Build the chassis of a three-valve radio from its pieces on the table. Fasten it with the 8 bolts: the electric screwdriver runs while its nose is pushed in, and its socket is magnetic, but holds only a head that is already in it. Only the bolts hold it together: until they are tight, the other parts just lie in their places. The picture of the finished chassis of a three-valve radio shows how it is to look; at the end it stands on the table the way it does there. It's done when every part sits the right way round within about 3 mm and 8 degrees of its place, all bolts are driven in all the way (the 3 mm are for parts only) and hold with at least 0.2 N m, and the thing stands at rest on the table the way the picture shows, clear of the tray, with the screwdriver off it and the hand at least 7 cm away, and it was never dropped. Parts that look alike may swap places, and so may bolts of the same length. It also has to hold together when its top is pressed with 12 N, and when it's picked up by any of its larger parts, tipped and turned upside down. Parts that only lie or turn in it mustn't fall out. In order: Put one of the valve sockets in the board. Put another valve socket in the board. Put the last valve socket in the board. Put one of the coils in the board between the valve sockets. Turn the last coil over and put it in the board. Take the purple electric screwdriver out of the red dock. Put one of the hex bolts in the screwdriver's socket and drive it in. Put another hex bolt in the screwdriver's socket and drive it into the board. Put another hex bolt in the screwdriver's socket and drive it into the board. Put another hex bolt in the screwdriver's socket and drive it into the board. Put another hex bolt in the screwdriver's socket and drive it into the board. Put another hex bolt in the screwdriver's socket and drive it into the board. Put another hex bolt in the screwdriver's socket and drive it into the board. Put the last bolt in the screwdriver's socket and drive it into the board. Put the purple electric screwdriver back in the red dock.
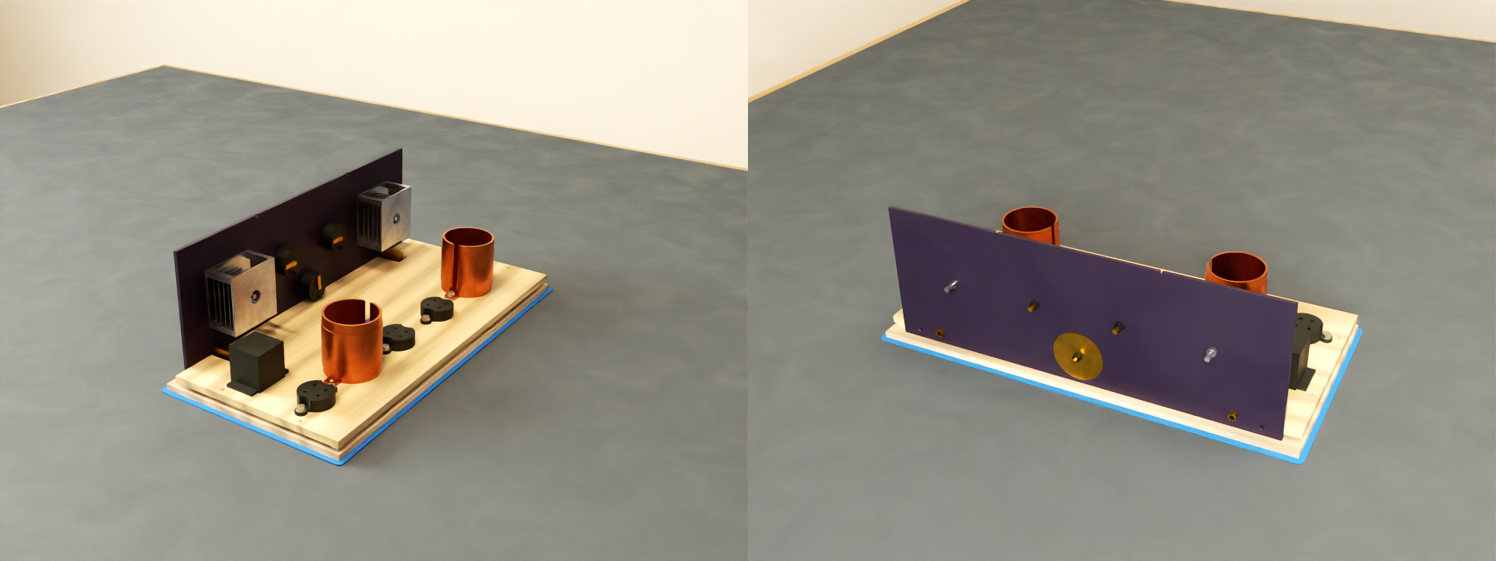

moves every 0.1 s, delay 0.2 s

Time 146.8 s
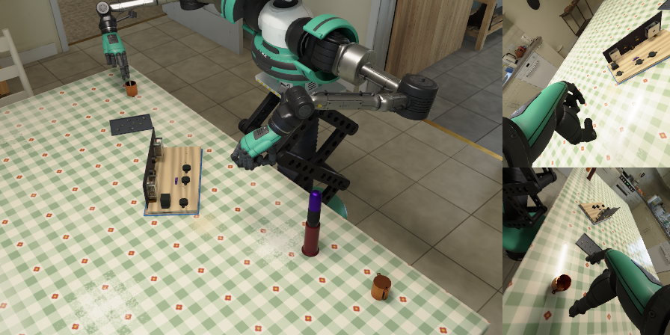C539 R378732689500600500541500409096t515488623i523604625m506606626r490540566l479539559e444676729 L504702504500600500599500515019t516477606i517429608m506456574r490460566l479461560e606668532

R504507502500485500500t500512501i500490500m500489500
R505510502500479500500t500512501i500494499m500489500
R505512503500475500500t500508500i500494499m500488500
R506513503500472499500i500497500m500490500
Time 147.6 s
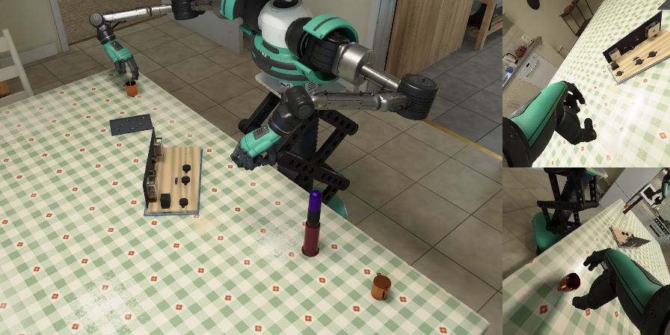C539 R382741691500600500587500451065t515505624i524586626m506585626r490540566l479539559e437684718 L504702503500600500599500515019t516477606i517429608m506456574r490460566l479461560e606668532

R502511502501492500500t500505500i500499500m500497499
R501506501501497500500t500509500i500497500m500495499r500500497l500500498
R500501500500499500500t500513500i500494500m500494499l500500497
Rt500499500i500499500m500502501r500500501l500500501
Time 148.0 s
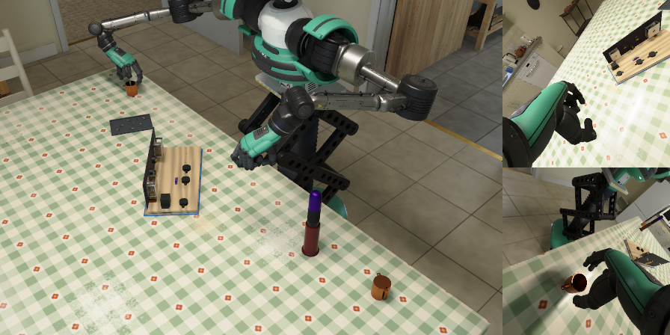C539 R382745692500600500592500461059t515510625i524585626m506582625r490540565l479539559e436684717 L504702504500600500599500515019t516477606i517429608m506456574r490460566l479461560e606668532

Rm500504501l500500502
hold
hold
hold
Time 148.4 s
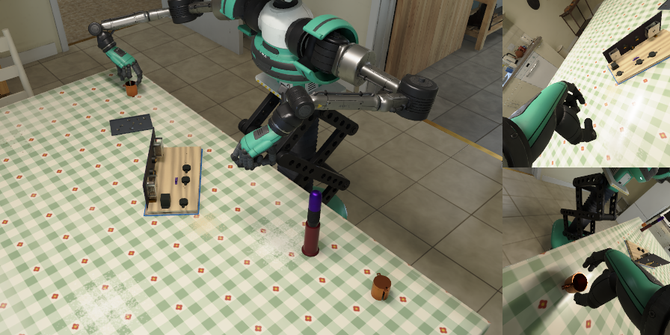C539 R382745692500600500592500462059t515510625i524584626m506584626r490540566l479539560e436685716 L504702503500600500599500515019t516477606i517429608m506456574r490460566l479461560e606668532

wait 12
R501504500
R500511500500501500500
R500515500
R500514500
R500509500
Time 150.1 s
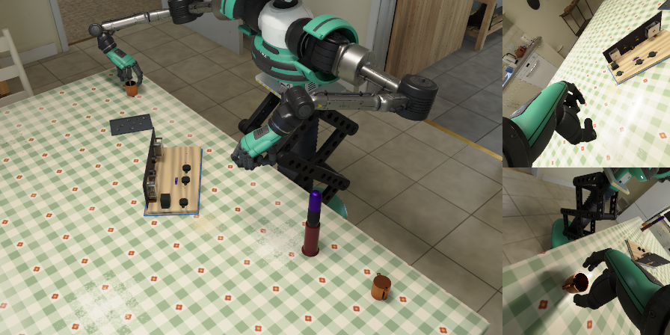C539 R382748692500600500592500461060t515509625i524584626m506584626r490540566l479539560e436686715 L504702504500600500599500515019t516477606i517429608m506456574r490460566l479461560e606668532

R500504500
hold
hold
hold
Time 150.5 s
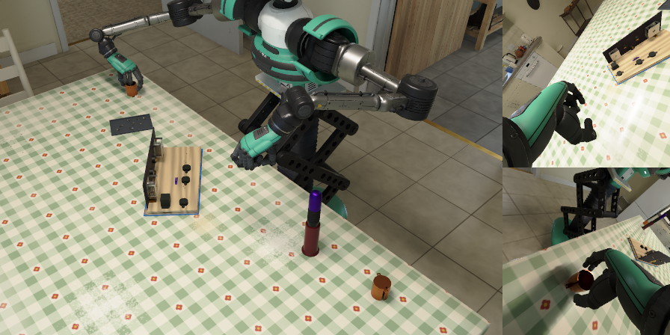C539 R382751692500600500592500461060t515509625i524584626m506584626r490540566l479539560e436687715 L504702504500600500599500515019t516477606i517429608m506456574r490460566l479461560e606668532

Rt500505500i500496500m500495500
hold
Rt500505500i500495500m500495500
Rt500504500i500495500m500494500
Rt500504500i500495500m500494500
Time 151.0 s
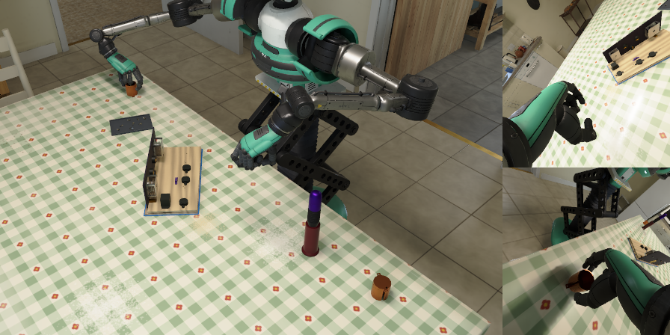C539 R382751692500600500592500461051t515514625i524580626m506579626r490540566l479539560e436687715 L504702504500600500599500515019t516477606i517429608m506456574r490460566l479461560e606668532

Rt500504500i500494500m500494500
Rt500504500i500494500m500494500
Rt500504500i500494500m500497500
Rt499500500i500498500
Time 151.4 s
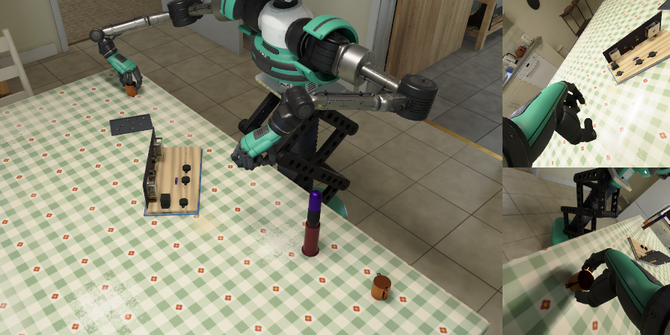C539 R382751692500600500592500461040t515517625i524573626m506573626r490540566l479539560e436687715 L504702504500600500599500515019t516477606i517429608m506456574r490460566l479461560e606668532

Rt500507499i500497499m500496498r500500499l500500499
Rt501515497i499494498m500493497r500500497l500500497
Rt502521496i499491498m500491497
Rr500500497l501500497
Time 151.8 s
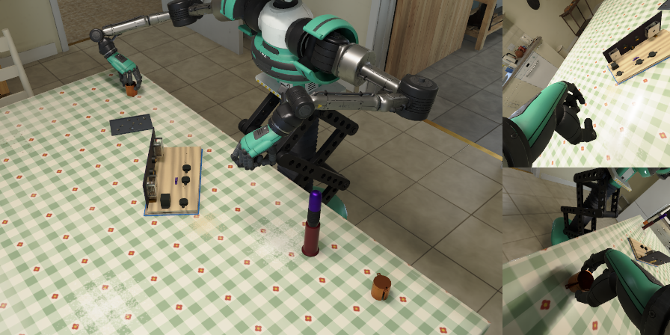C539 R382751692500600500592500461039t515518625i524572625m506572625r490540565l479539559e436687715 L504702504500600500599500515019t516477606i517429608m506456574r490460566l479461560e606668532

Ri499490498m499490497r500500497l501501498
Rl501501498
Rt501519496r500500497l500500498
Rm500490497l500500498
